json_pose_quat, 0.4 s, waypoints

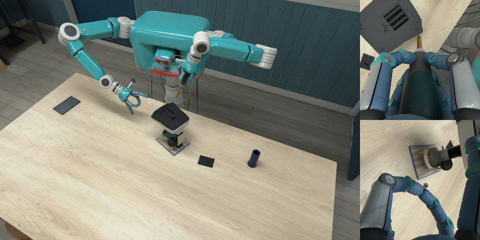R 371 -67 161, 0 82 -57, 98 11 17, 0, tips 0 -4 111, 75 0 122, 0 6 111, -84 0 118. L 352 183 379, 0 -35 -94, -34 -88 33, 22, tips 0 17 123, 17 0 122, 0 -19 123, -19 0 123. Base. Camera 1210 449 1079, -64 -22 -74, -31 95 -1
{"right": {"position": [0.371, -0.067, 0.161], "rotation": [0.290, -0.560, -0.687, -0.360], "gripper": 0.000, "thumb": [0.000, -0.004, 0.111], "index": [0.075, 0.000, 0.122], "middle": [0.000, 0.006, 0.111], "ring": [-0.084, 0.000, 0.118]}, "left": {"position": [0.352, 0.183, 0.379], "rotation": [0.174, 0.970, -0.169, 0.031], "gripper": 0.022, "thumb": [0.000, 0.017, 0.123], "index": [0.017, 0.000, 0.122], "middle": [0.000, -0.019, 0.123], "ring": [-0.019, 0.000, 0.123]}, "base": [0.000, 0.000, 0.000]}

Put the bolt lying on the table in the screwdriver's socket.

{"right": {"thumb": [0.000, 0.009, 0.099], "index": [0.076, 0.000, 0.122], "middle": [0.000, -0.014, 0.091]}, "left": {"position": [0.371, 0.059, 0.342], "rotation": [0.306, 0.936, -0.166, 0.053], "gripper": 0.008, "thumb": [-0.001, -0.007, 0.108], "index": [-0.013, 0.002, 0.100], "middle": [-0.006, 0.013, 0.102], "ring": [0.015, 0.002, 0.099]}}
